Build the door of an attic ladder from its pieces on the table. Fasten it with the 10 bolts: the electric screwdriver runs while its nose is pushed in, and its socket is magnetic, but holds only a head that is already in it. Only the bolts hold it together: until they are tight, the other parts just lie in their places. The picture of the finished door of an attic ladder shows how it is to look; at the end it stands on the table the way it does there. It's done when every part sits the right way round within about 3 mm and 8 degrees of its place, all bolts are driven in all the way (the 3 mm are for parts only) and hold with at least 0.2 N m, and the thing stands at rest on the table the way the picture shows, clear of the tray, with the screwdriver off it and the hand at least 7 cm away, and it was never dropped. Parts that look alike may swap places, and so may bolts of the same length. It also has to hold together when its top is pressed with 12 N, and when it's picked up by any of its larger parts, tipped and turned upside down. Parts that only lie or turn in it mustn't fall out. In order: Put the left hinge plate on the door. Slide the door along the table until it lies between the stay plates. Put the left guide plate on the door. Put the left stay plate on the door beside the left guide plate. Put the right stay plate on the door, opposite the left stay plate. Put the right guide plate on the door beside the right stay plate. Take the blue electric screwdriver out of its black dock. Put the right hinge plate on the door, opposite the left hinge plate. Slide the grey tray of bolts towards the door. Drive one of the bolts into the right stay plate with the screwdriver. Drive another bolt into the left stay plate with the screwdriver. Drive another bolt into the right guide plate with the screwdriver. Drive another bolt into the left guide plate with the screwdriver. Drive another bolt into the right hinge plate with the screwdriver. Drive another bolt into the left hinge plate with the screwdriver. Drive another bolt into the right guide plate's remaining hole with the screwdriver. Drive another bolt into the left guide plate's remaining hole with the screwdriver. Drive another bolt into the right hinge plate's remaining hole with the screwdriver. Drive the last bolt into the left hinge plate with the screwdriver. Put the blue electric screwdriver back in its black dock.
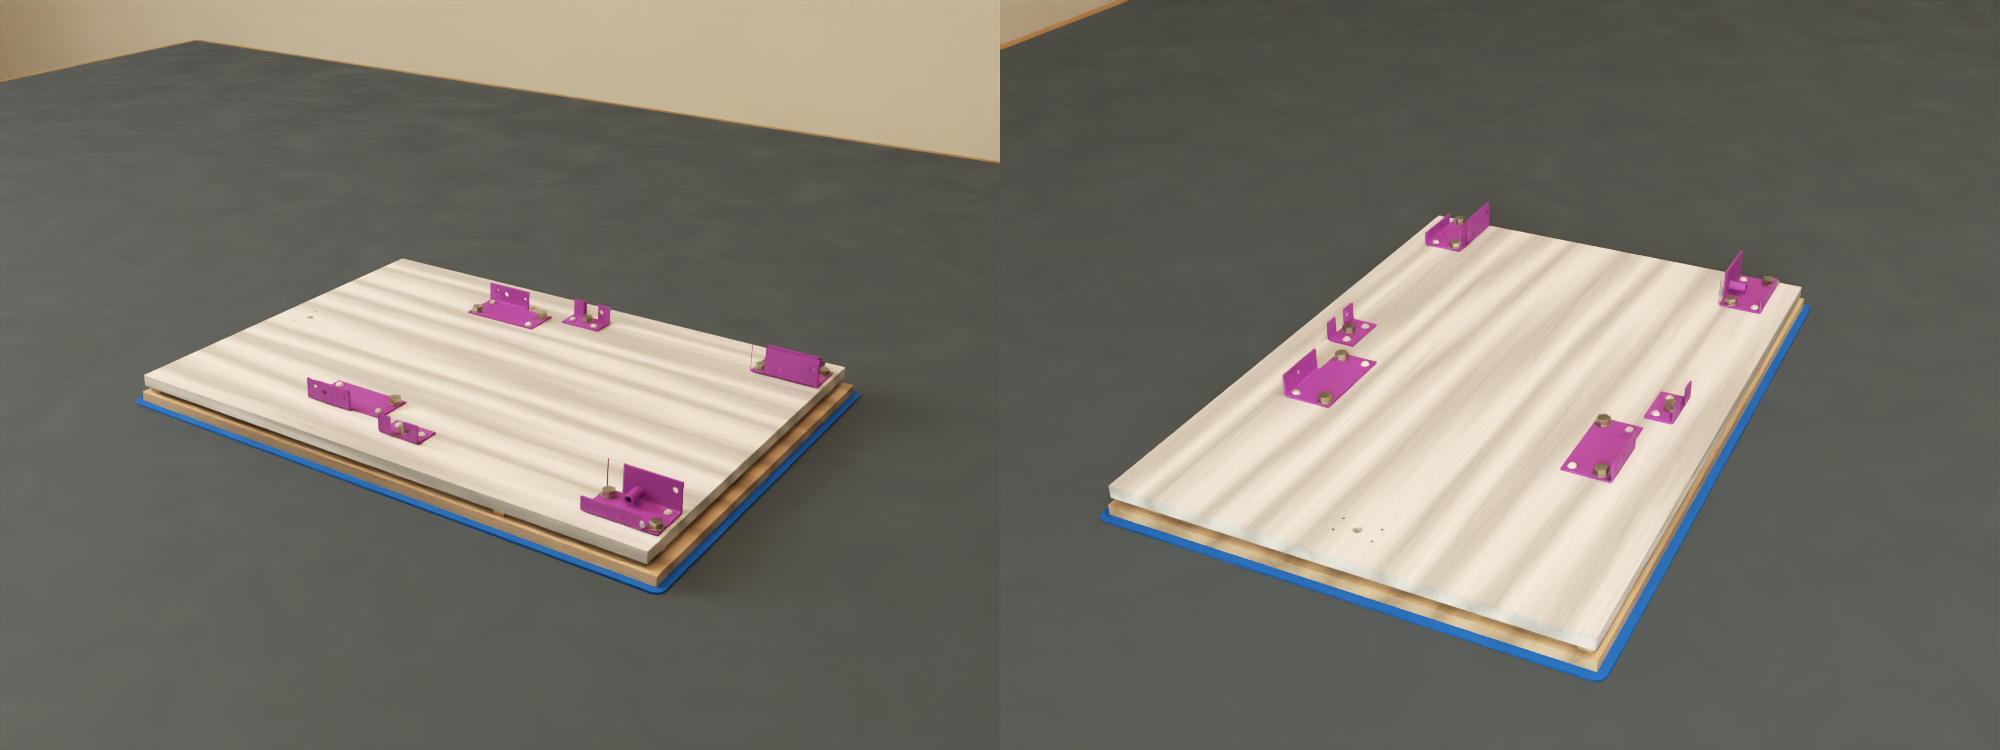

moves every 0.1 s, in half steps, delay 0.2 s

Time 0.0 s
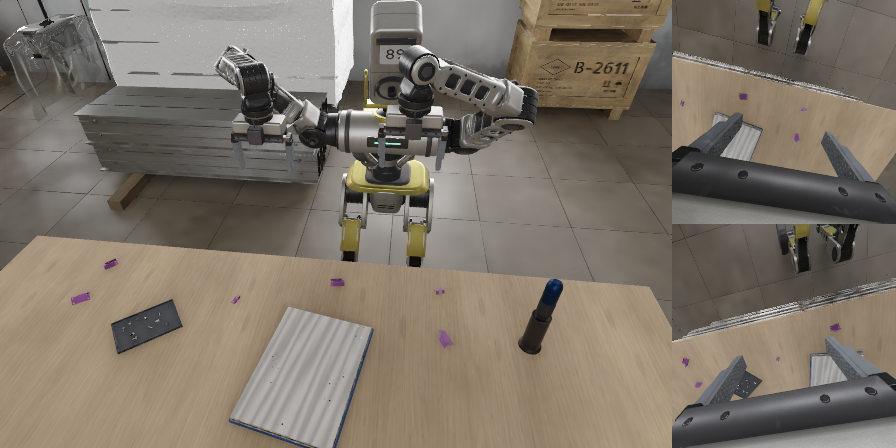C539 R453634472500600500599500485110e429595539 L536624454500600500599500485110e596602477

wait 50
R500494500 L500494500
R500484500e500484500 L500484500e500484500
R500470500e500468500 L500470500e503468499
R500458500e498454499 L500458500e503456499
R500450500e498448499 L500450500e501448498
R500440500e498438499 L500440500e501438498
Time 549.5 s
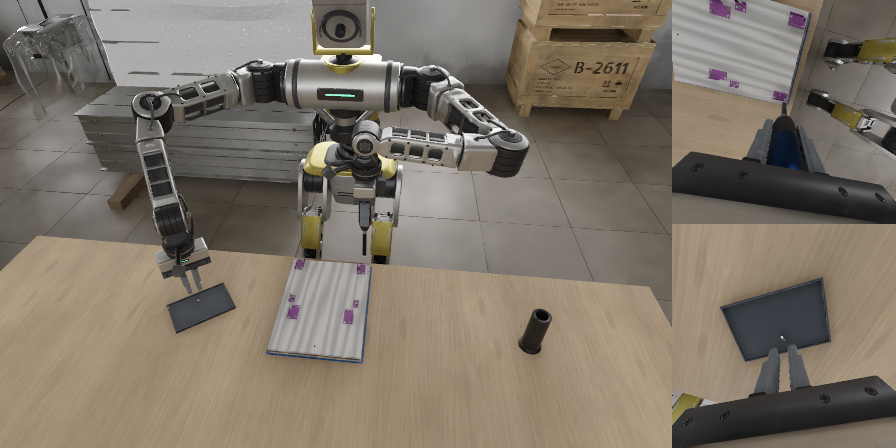C539 R405696433500600500412500453013e385607494 L512663455500600500513500599031e583614449

hold
hold
hold
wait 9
R500500500500500500497
R500510500500500500496 L500502500
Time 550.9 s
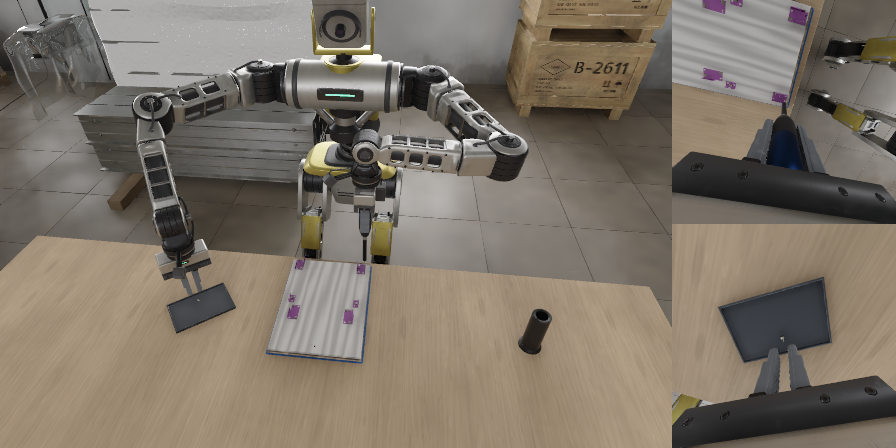C539 R405696433500600500412500453013e386607493 L512667455500600500513500599031e584616450

R499524502 L497508501
R499530502 L497512501
R500526500 L497512501
R501520498 L500508500
R500518500 L500506500
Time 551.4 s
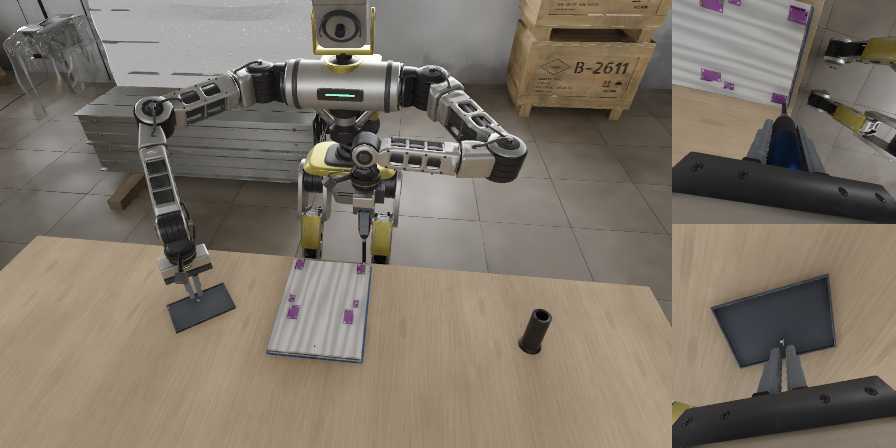C539 R405701433500600500412500453008e386609492 L512669456500600500513500599031e583617450

R500512500 L500506500
L499506502
R500502500 L499506502
L500508500
L500508500
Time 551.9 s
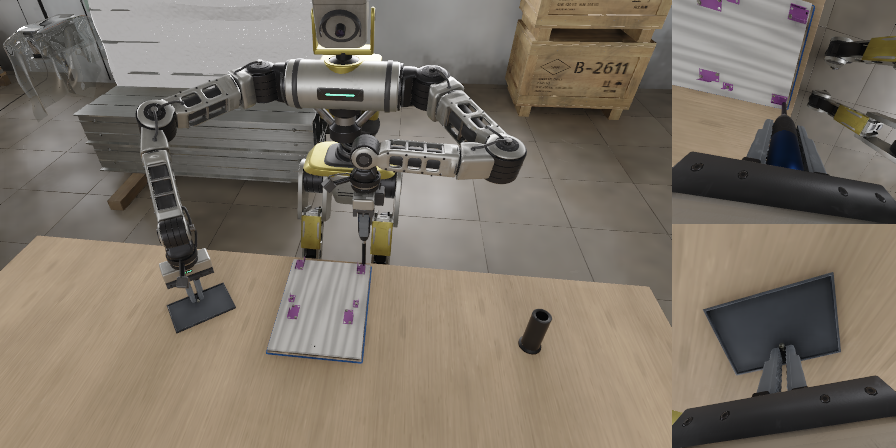C539 R405704433500600500412500453008e387611491 L512670456500600500513500599031e583618450

hold
hold
hold
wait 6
R500502500500500500497 L500502500
L500506500
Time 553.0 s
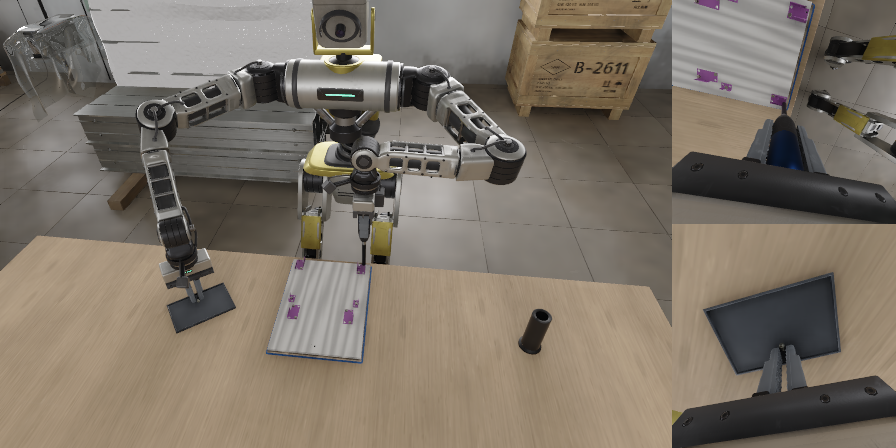C539 R405704433500600500412500453008e387611491 L512671456500600500513500599031e583619450

L500512500
L500516500
L500516500
L500514500
hold
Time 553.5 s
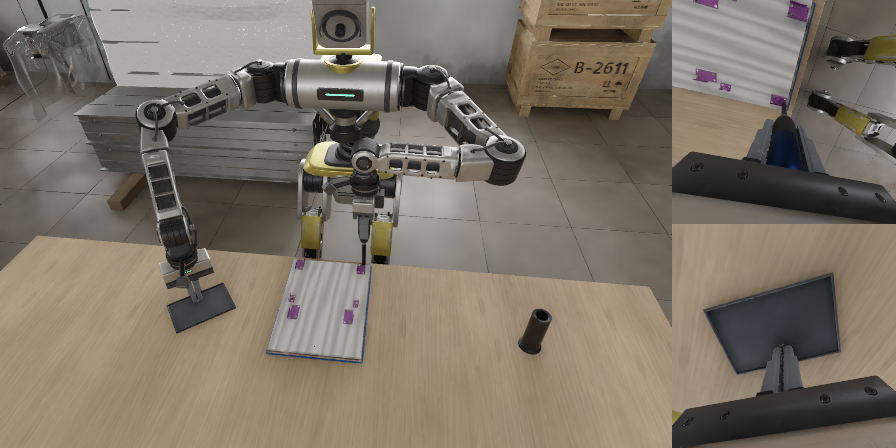C539 R405704433500600500412500453002e387611491 L512672456500600500513500599031e583619450

L500516500
R500496500
R501480498 L500518500
R507458494499498497500
R522440490495496491500 L500518500
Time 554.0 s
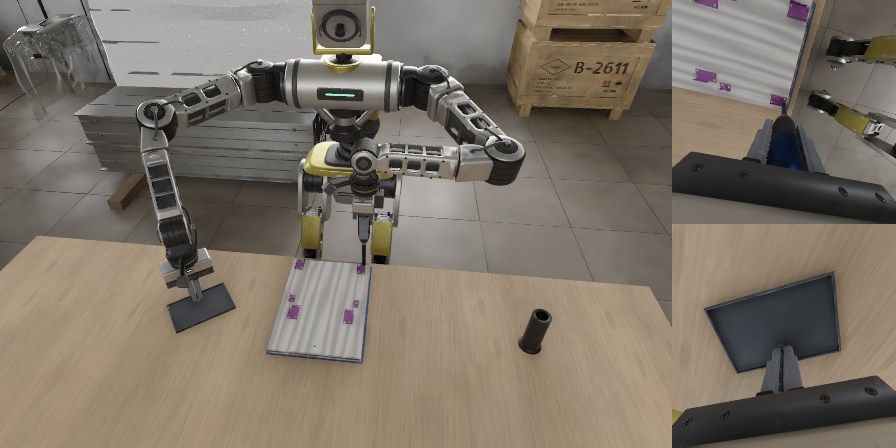C539 R405703433500600500412500452002e387611491 L512672456501600500513500599031e583619450

R546442485489490480500
R580464476475478457500
R609484471463468436500 L500518500
R618492469455466428500
R618488464448468429500
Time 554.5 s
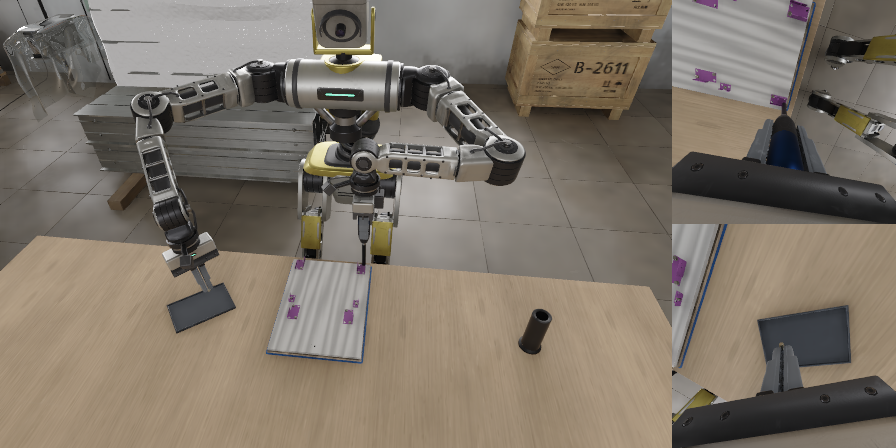C539 R418691429523597488420512442002e384608496 L512672456501600500513500599031e583620450

R618488464441472431500
R617486466436476433500
R614482464435480434500
R605482465437486440500
R593490466451494452500
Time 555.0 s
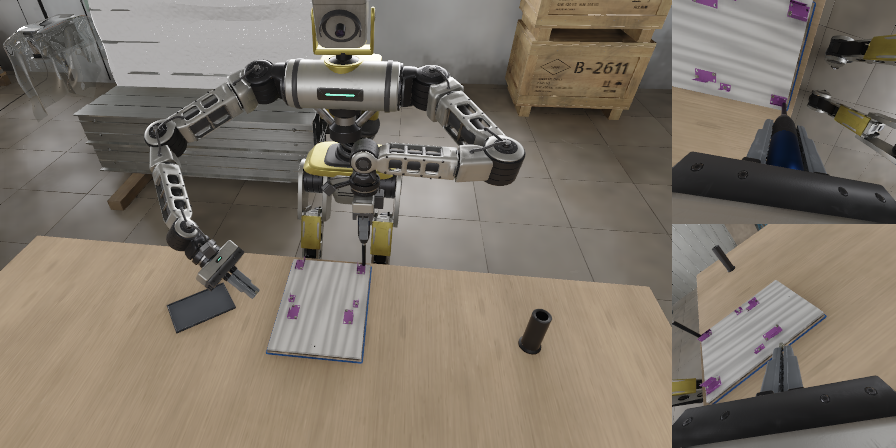C539 R449688420578550463450515414002e384630503 L511672456501600500513500599031e583620450

R579500469468500469500
R560504474485500485500
R538508482495500496500
R517504490
hold
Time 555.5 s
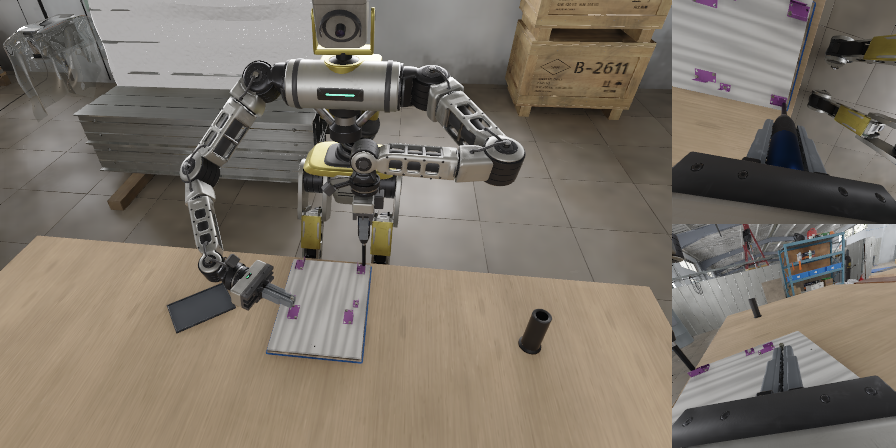C539 R470686412590512458457500410002e402653501 L512673456501600500513500599031e583620450

hold
hold
hold
hold
hold
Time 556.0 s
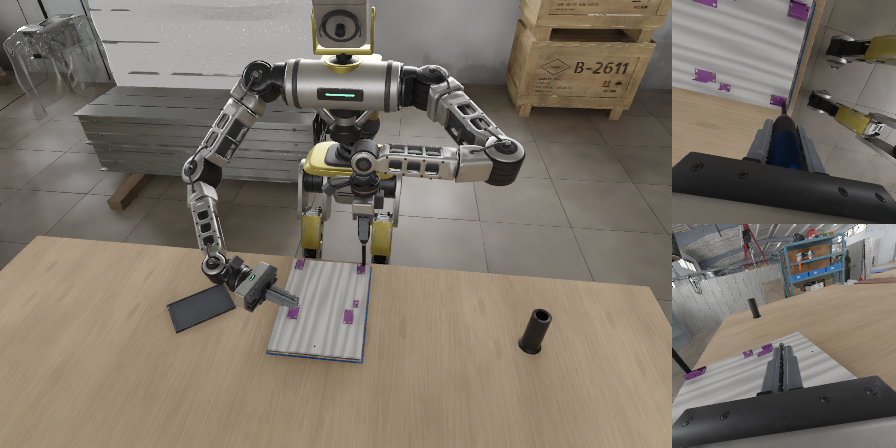C539 R471687412590512457457500410002e403654499 L512673456501600500513500599031e583620450

hold
hold
hold
hold
hold
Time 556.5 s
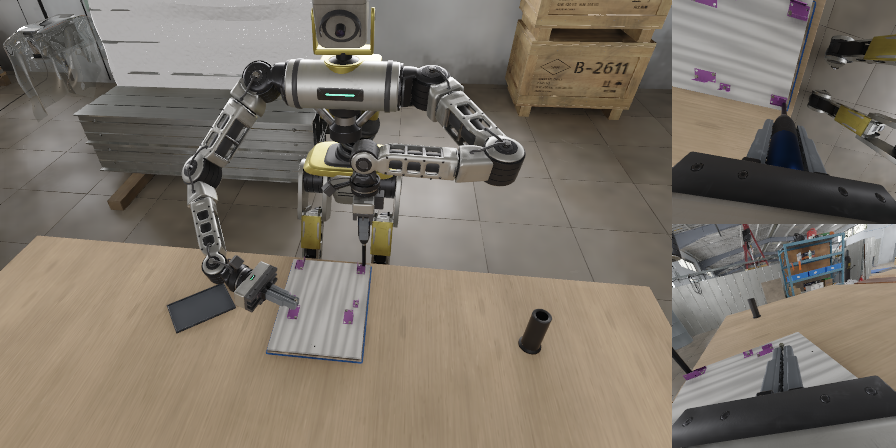C539 R471687412590512457457500410002e403654499 L512673456501600500513500599031e583620450

hold
hold
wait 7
L500502500
L500484500
L500462500
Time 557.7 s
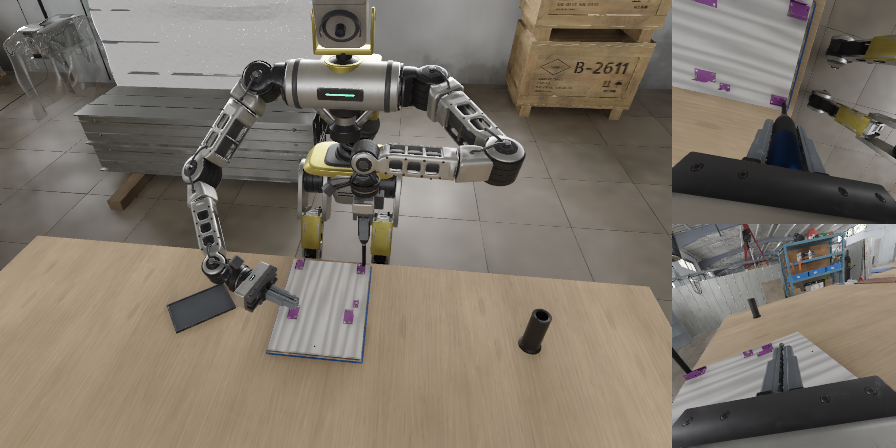C539 R471687412590512457457500410002e403654499 L512673456501600500513500599031e583620450

R500500500 L500440500
L497420497
L492408492
L474420474
L449450447
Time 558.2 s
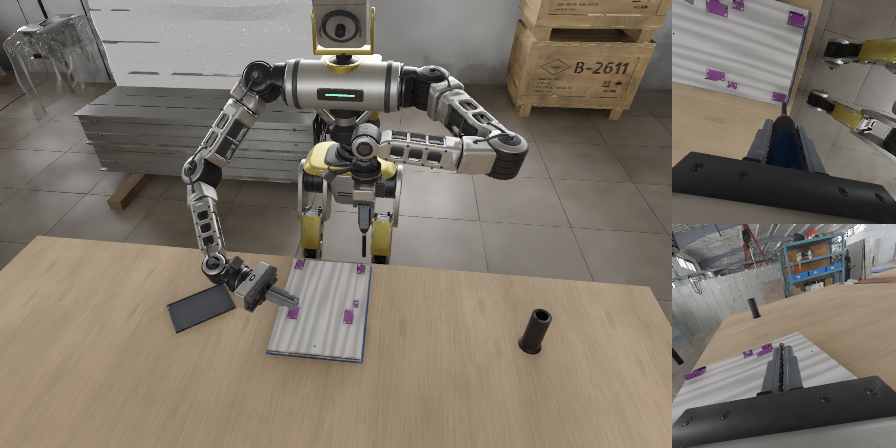C539 R471687411590512457457500410002e403654500 L512661456500600500513500599031e583614449

L433480427
L430494419
L429498417
L427500418
L426500420
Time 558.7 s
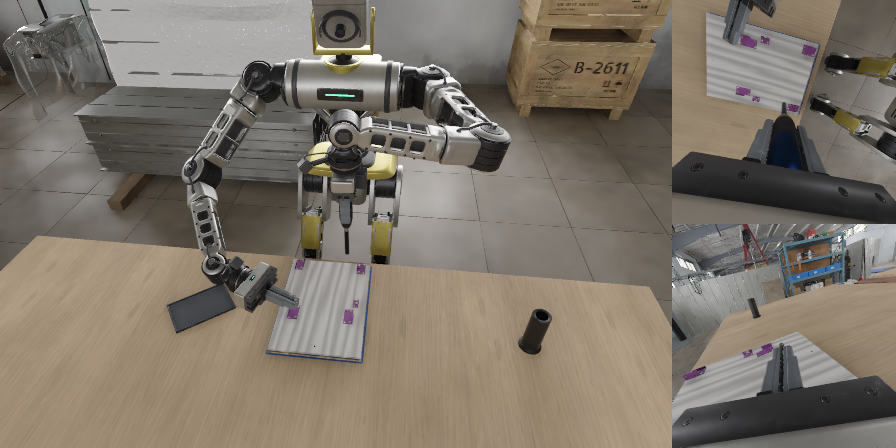C539 R471687411590512457457500410002e403654499 L499649442501600501513499599031e569608445

L429500419
L430500421
L432502427
L445504441
L467510461
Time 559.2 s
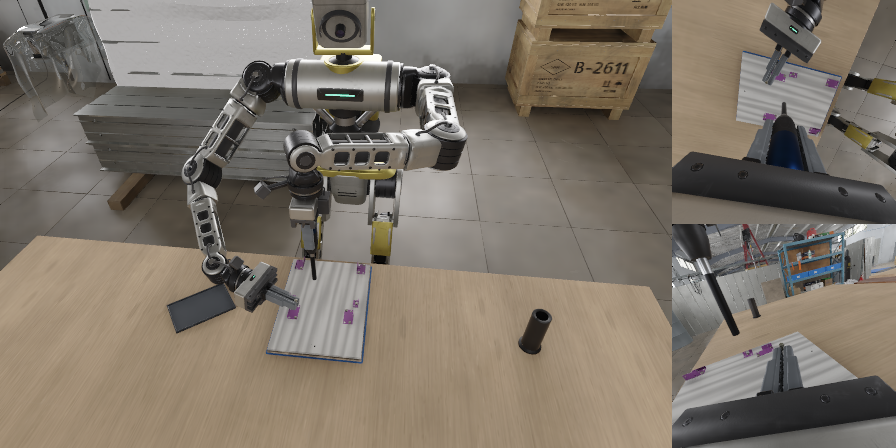C539 R471687411590512457457500410002e403654499 L479649421501600501513499599031e546605444

L485510480
L495504491
L499500497
hold
hold
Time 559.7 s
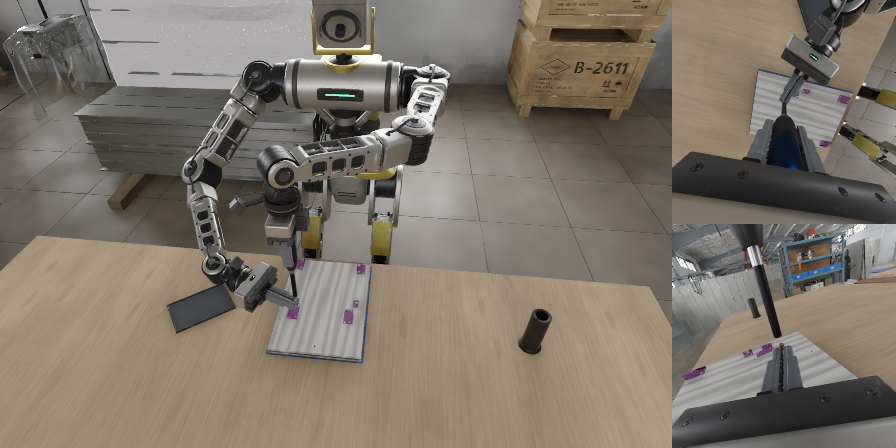C539 R471687411590512457457500410002e403654499 L471651412500600500513500599031e533604447

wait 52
L500502500
L501508498
L501510498
L501510498
L500510500
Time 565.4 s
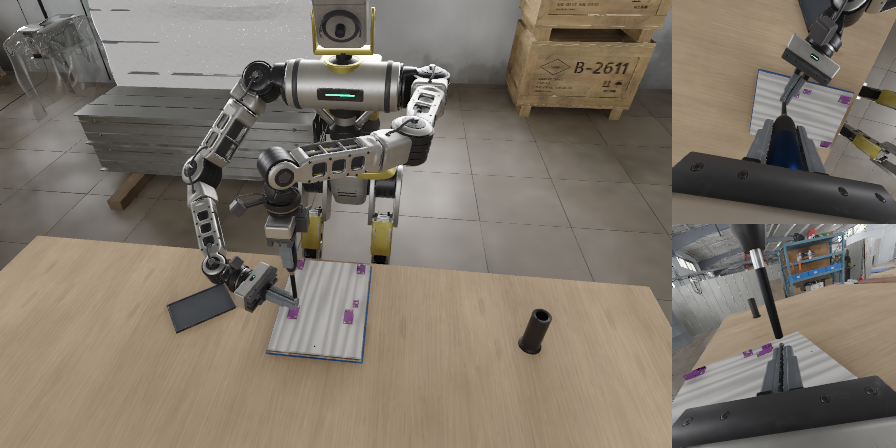C539 R471687411590512457457500410002e403654499 L471652412500600500513500599031e533604447

L500510500
L500512500
L500516500
R500494500500500500496 L499516502
Re495494496 L499512502
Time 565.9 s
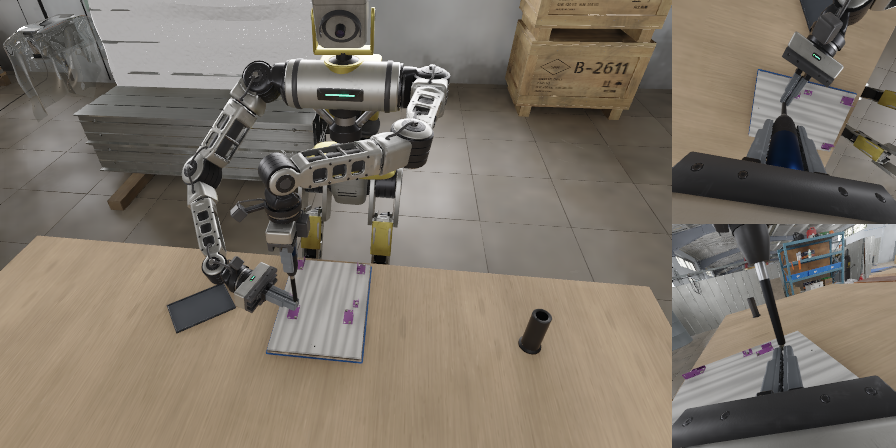C539 R471687412590512457457500410003e403654500 L471655411500600500513500599031e533606447

L499510502
R503492499499500497508
L500504500
R502494501499498497508 L500500500
L499498502
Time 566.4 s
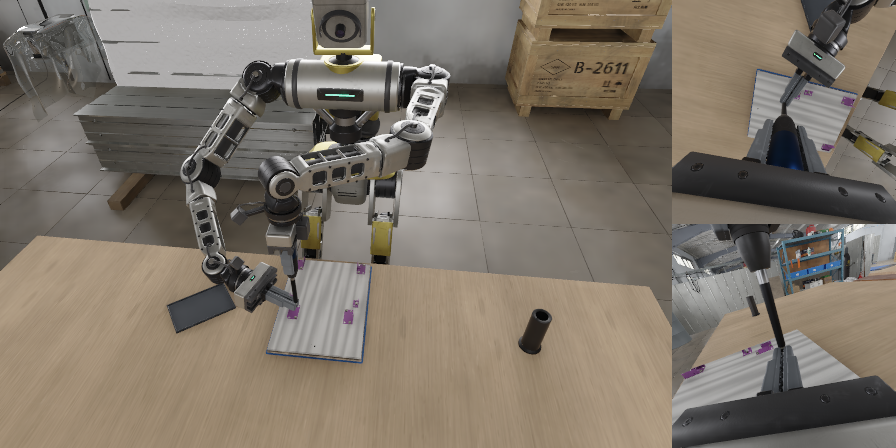C539 R471687412589513457456500410002e403653499 L471656411501600500513500599031e533607447

L497498501
R500498500498500499500 L497498501
hold
hold
L500502500
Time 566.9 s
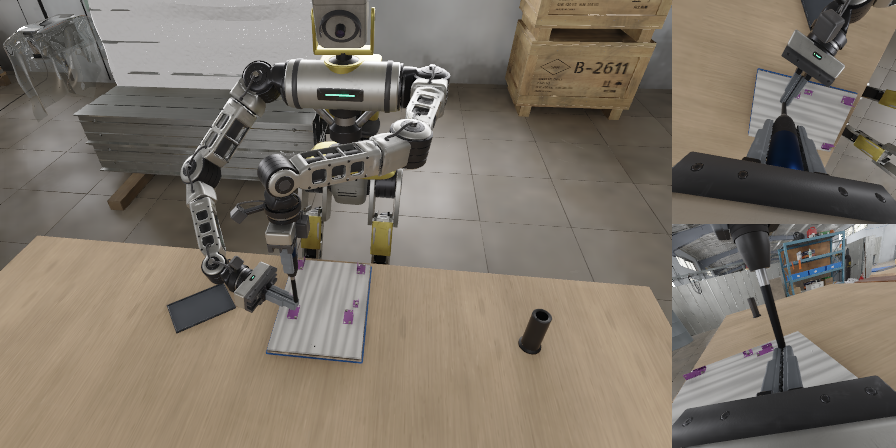C539 R471687411590512457457500410002e403653499 L471655412501600500513500599031e533606447

hold
hold
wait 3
R500500500500500500515
R500500500500500500511
hold
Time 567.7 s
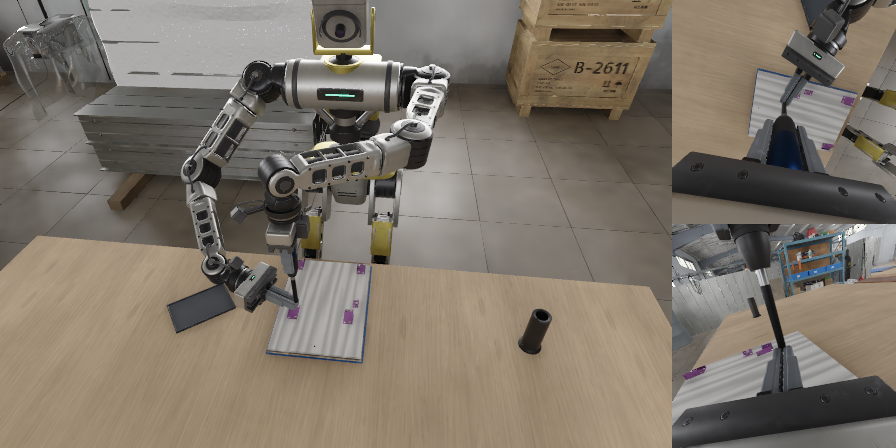C539 R471687412590512457457500410002e403653499 L471655412501600500513500599031e533606447

hold
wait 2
L500494500
L500488500
L499482502
L502478501
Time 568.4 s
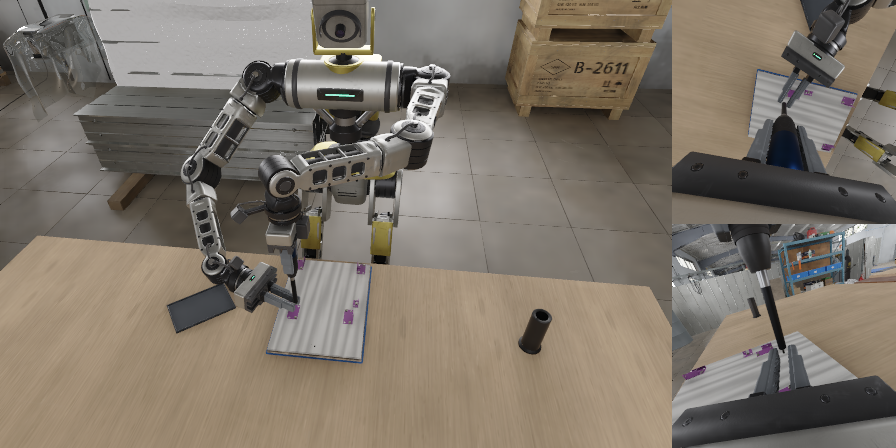C539 R471687411590512457457500410013e403653499 L471655412500600500513500599031e533606447

L502480501
hold
hold
hold
hold
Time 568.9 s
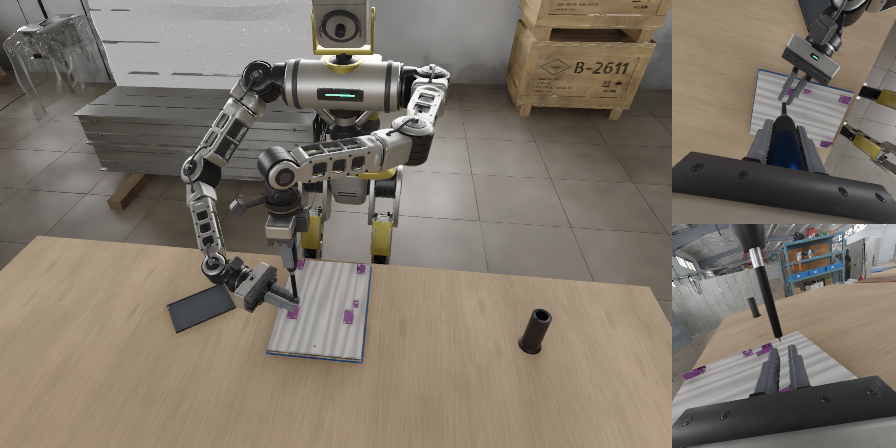C539 R471687411590512457457500410013e403653499 L471651412500600500513500599031e533604447

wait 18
R489498506 L499498513
R468498514500500500504 L496496533
R447490531502498505500 L495498561
R435476548504496515506 L496500583
R434460561510492526500 L497502597
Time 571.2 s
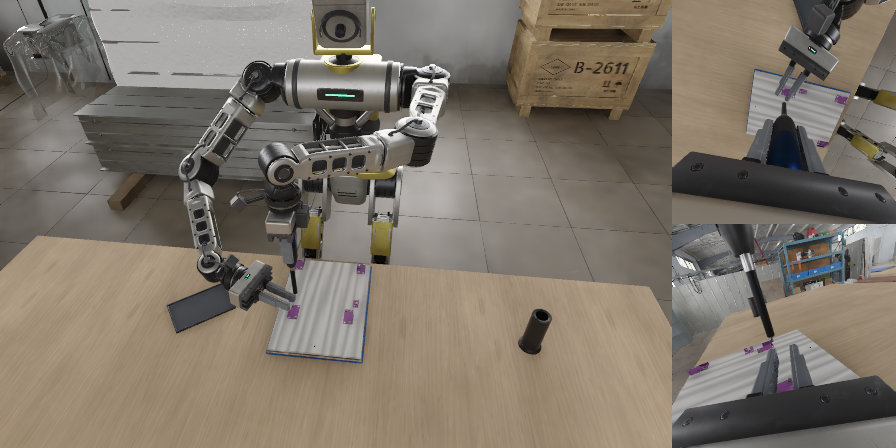C539 R467687414590513457457500410017e401653501 L471651416500600500513500599031e535604447

R442444568513490536507 L495502602
R450438570516488539500 L495502602
R452440566516486538500 L495502602
R459452554513488530500 L494506600
R470466539510492522500 L494512600
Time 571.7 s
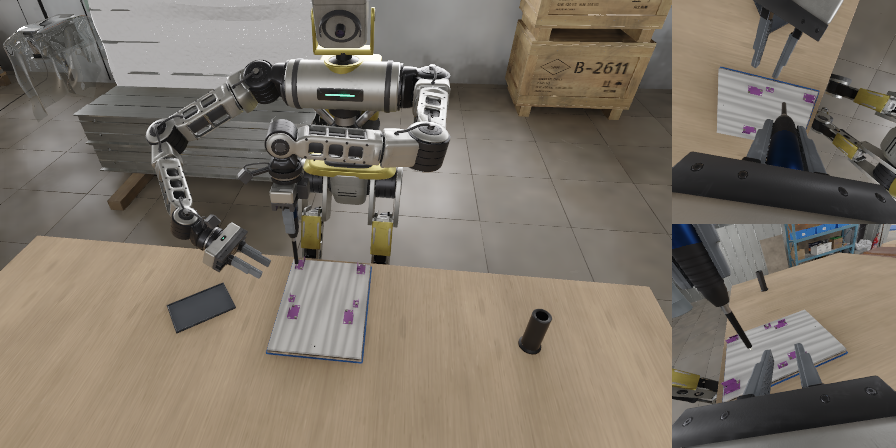C539 R451674430585541467464499407030e381633512 L470652442500600500513500599031e541607445

R484480521505494513500 L496530579
R494492508502496505500 L497556547
L498564521
L499550508
L501528503
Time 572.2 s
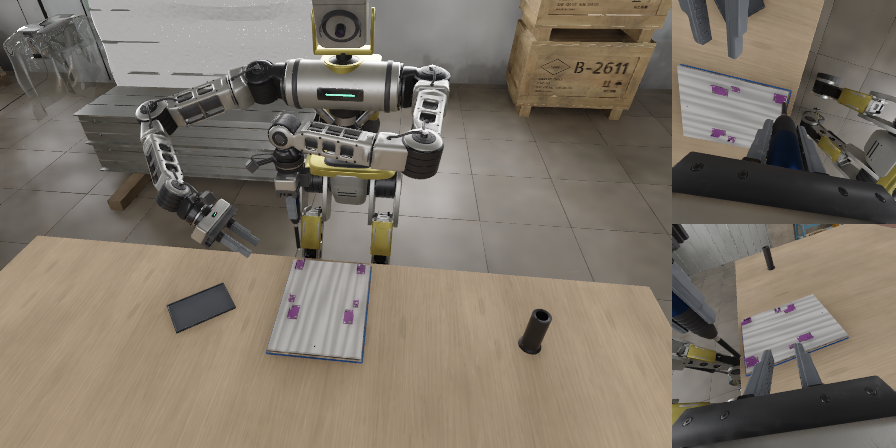C539 R446667438580555474470500405030e376621517 L469661461500600500513500599031e539611446

L500512500
hold
hold
hold
hold
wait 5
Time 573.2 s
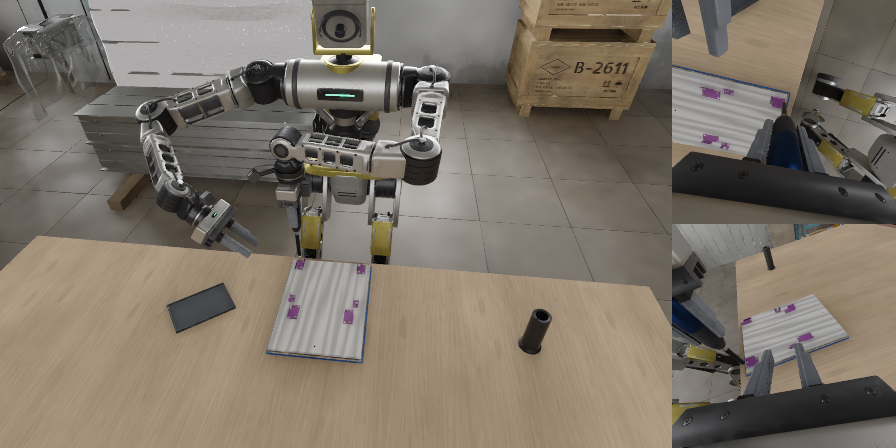C539 R446667438580554475470500405030e376622517 L469667462500600500513500599031e539615446

L500502500
L498508499
L498512499
L498512499
L498508499
L498506499
L498506499
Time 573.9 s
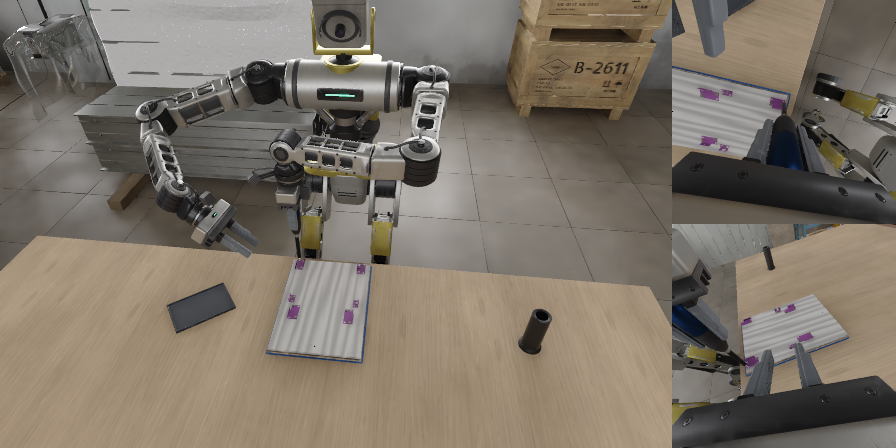C539 R446667438580554475470500405030e376622517 L468669462500600500513500599031e539616446

L500506500
L500504500
L502504501
hold
hold
